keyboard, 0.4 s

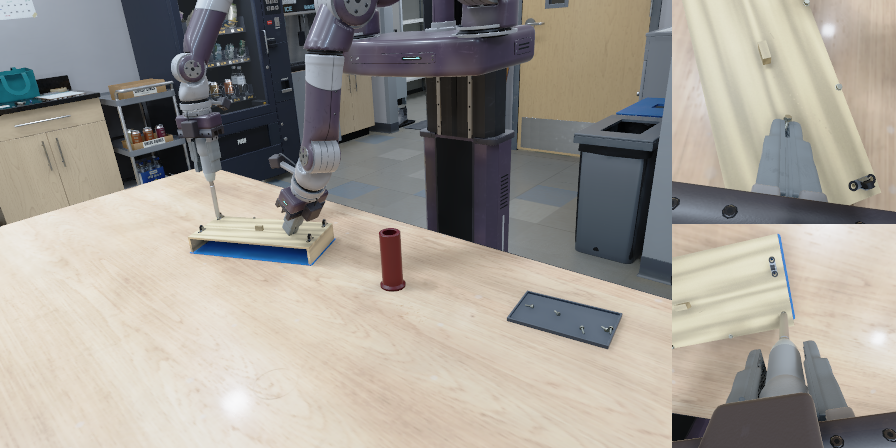R -337 309 1161, -1 100 -1, -92 0 39, 35. L -144 428 1027, -40 81 44, 74 0 67, 2. Base. Camera 487, -4 39 92, 99 10 0

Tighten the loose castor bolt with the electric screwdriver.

R> d1 f3 q16 x35 L> x1
